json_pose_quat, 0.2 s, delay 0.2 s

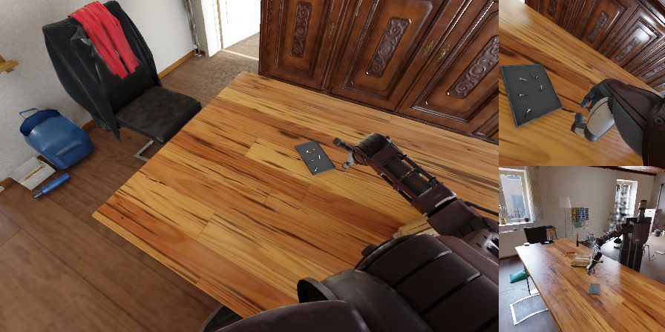R 390 -506 76, 11 12 -99, 46 -88 -5, 6, tips 15 26 91, 15 52 92, 5 37 63, -8 34 55, -18 33 50. Base. Head -24 53. Camera 118 -34 651, 55 -24 -80, -41 -91 0
{"arm": {"position": [0.390, -0.506, 0.076], "rotation": [0.045, -0.968, -0.236, -0.069], "gripper": 0.006, "thumb": [0.015, 0.026, 0.091], "index": [0.015, 0.052, 0.092], "middle": [0.005, 0.037, 0.063], "ring": [-0.008, 0.034, 0.055], "little": [-0.018, 0.033, 0.050]}, "base": [0.000, 0.000, 0.000], "head": [-0.419, 0.926]}

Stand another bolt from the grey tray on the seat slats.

{"arm": {"position": [0.475, -0.506, 0.064], "rotation": [0.040, -0.950, -0.298, -0.089], "thumb": [0.015, 0.027, 0.091], "index": [0.015, 0.053, 0.092], "middle": [0.005, 0.037, 0.062]}}
